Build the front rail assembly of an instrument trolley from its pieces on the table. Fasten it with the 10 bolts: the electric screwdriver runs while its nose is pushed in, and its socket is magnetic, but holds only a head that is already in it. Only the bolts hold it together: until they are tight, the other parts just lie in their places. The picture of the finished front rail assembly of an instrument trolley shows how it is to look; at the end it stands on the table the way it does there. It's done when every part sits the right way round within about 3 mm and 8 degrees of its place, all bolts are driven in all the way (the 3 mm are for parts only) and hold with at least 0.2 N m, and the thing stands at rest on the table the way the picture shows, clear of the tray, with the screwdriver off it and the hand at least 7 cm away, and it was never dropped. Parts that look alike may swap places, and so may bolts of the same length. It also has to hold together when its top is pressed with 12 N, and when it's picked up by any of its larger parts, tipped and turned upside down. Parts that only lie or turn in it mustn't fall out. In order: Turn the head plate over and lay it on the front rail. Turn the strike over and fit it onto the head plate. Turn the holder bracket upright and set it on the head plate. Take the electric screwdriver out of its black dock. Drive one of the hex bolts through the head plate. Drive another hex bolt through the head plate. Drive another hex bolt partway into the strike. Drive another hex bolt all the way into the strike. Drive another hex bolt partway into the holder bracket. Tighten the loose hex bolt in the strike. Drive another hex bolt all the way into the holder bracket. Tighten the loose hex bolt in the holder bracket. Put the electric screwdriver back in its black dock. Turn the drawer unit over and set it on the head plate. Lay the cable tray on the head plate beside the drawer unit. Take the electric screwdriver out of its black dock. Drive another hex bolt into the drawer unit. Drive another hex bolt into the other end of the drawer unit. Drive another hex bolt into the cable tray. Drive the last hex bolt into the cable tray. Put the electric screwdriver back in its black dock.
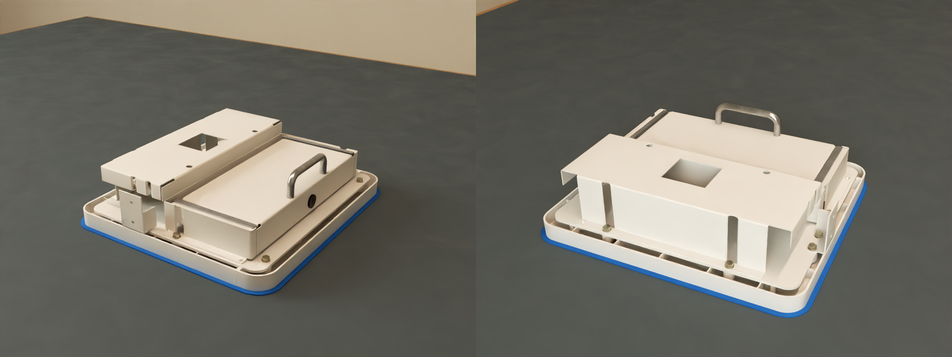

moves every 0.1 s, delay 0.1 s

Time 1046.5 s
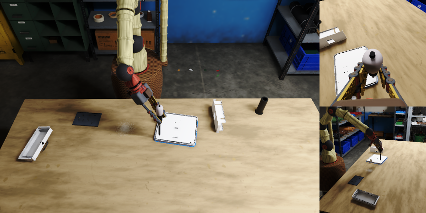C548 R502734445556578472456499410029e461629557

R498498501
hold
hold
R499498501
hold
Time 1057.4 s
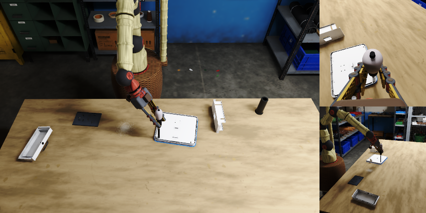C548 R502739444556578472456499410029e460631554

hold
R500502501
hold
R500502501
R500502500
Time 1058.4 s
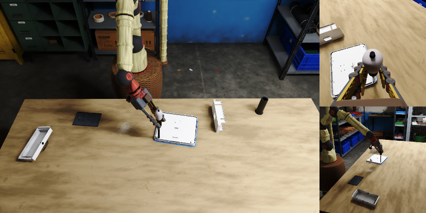C548 R501739444556578472456500410029e460631553

hold
R500503501
hold
hold
hold
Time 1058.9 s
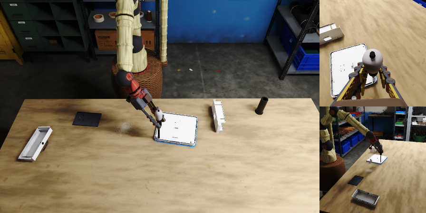C548 R501740444557578472456500410029e460631553

hold
R500503501
hold
hold
hold
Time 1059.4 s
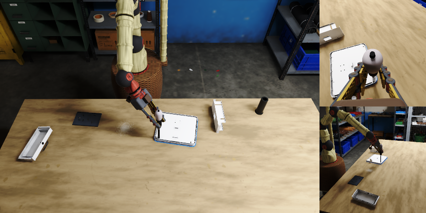C548 R501740444557578472456500410029e460631553

hold
hold
R500503501
hold
hold
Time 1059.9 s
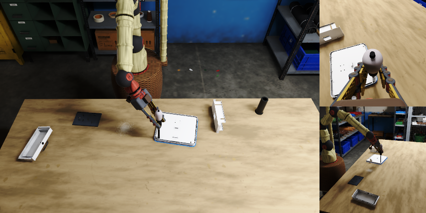C548 R501740444557578472456500410029e460631553

hold
hold
hold
hold
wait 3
Re500507499
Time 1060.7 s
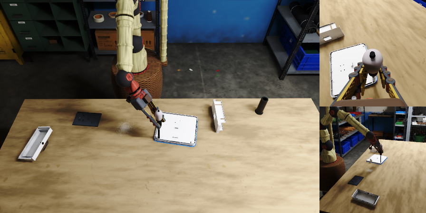C548 R501740444557578472456500410029e460631553

R501500501
R501497501
R500493501
R500493501
R500491501
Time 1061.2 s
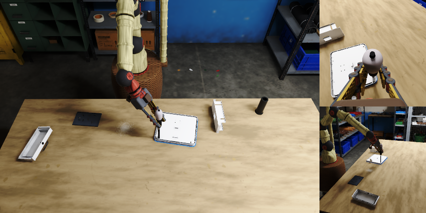C548 R502739444556578472456499410029e460632554

R500488501
R499490502
hold
hold
hold
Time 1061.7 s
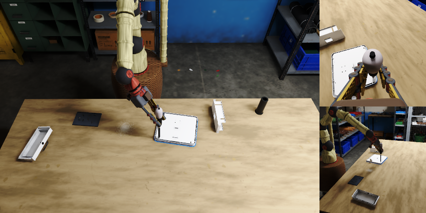C548 R502736444557577472456499410029e460631556

hold
hold
R499498501
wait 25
R495494502
R489487504500499500500
R476485508500498500500
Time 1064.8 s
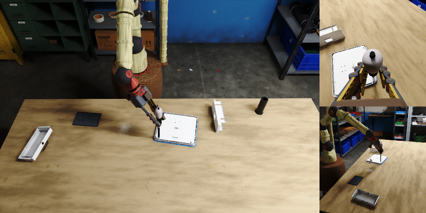C548 R501736445557577472456499410029e460631556

R461490512500498500500
R450496516500497500500
R446498518500496500500
R446499518500496501500
R448500518501497501500
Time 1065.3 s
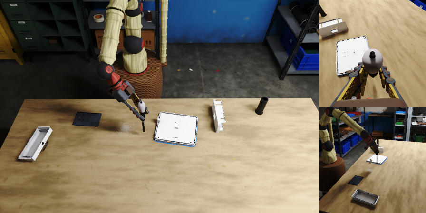C548 R478732451558577474461499408029e455630560

R449500518501497501500
R447499518500497501500
R446499518500496501500
R447499518501496500500
R447499517501496500500
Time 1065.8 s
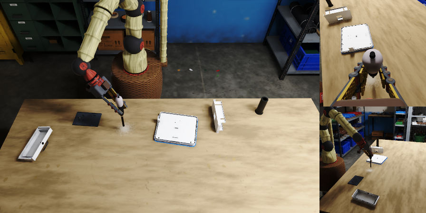C548 R450733460559578478467499406029e448630561

R446498517500497501500
R446497519500497501500
R446497520500496501500
R447498519500496501500
R448500518501497500500
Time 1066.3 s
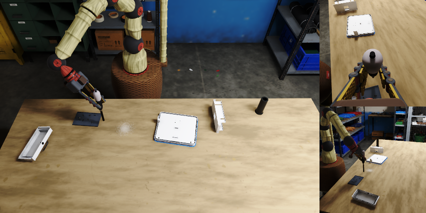C548 R421732470560578482473499404029e437632558

R448499518501497500500
R448498517500496501500
R450498516500496501500
R455499515500497501500
R466505511500498500500
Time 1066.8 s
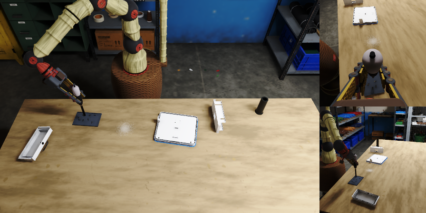C548 R394732478561578486479499402029e423636554

R482512507
R495513503
R501506501
hold
hold
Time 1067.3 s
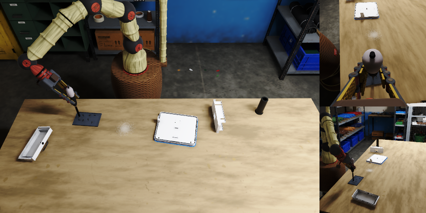C548 R386737480562578487480499402029e416640552

R500498501
hold
hold
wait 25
R501498501
R500501502
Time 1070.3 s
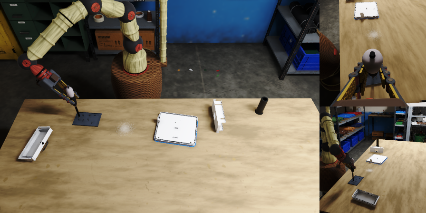C548 R386737480562578487480499402029e416640552

R499503503
R499504503
R500503502
R501502501
R501501501
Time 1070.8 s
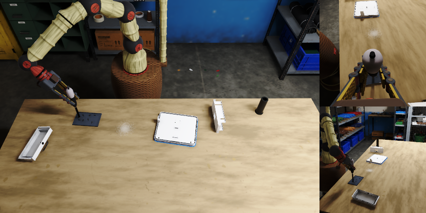C548 R386740481562578487480499402029e416641551

R501501501
R500500501
R500500501
R501498501
hold
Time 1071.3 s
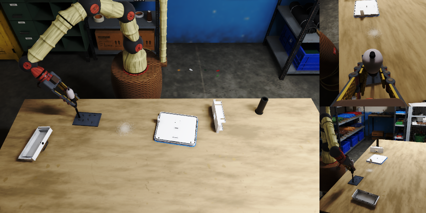C548 R386741480562578487480500402029e415642551

hold
hold
hold
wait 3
R501498502500504501500
R501498503500508501500
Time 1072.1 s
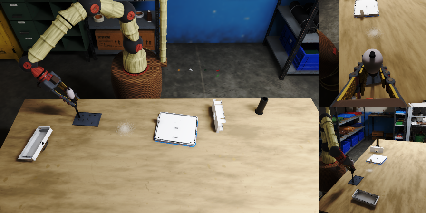C548 R386741480561578487480499402029e415641551

R502498504501512502500
R502498504501515503500
R502498504501516503500
R501498505501516502500
R500498505501516501500
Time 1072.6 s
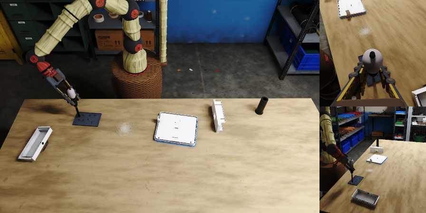C548 R386741482553580473456499410029e421637558

R500498505500517500500
R499498506500516500500
R499498507499516499500
R498498507499516499500
R497498508499516498500
